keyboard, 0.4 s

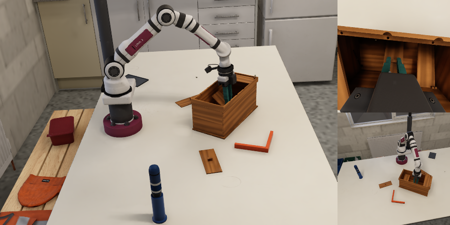R 195 899 1644, 8 100 -3, -58 2 -82, 17. Camera 975, -4 49 87, 100 8 0

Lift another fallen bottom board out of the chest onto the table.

> a2 r27 x9
